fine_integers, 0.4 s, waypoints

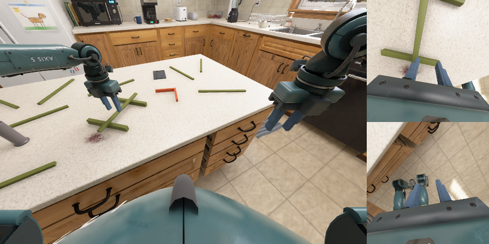R 345 -265 179, 0 0 -100, 0 -100 0, 40. L 527 300 98, 0 -1 -100, -23 -97 1, 40. Base. Head 0 45. Camera 111 0 426, 71 0 -71, 0 -100 0
34475,-26481,17900,-31391,69,-57,3981,52705,30033,9801,31137,-3710,-54,4020,0,0,0,13,7839

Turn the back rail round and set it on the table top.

34481,-26485,17884,-31386,68,-46,3981,60225,32084,7215,31135,-3849,80,4020,0,-1,0,-12,7839
